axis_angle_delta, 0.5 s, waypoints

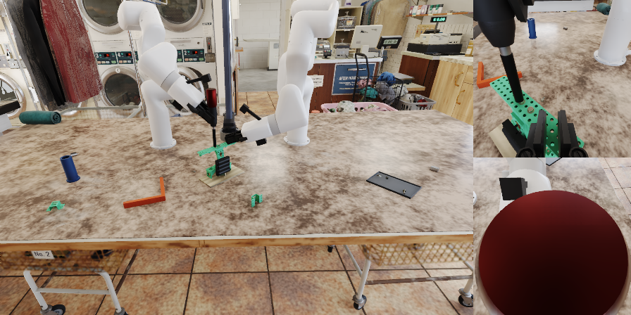R 375 -55 246, 11 72 -68, 99 -14 1, 29. L 341 24 142, -11 -94 -33, -99 11 0, 12. Camera 1271 55 525, -89 -2 -45, 0 100 -3

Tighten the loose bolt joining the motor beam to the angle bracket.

right position: -0.2 0.1 -0.4; rotation: -0.82 0.51 0.25 0.6; gripper: 0.0
left position: -0.1 0.0 -0.5; rotation: 0.99 -0.02 0.16 1.7; gripper: 1.2
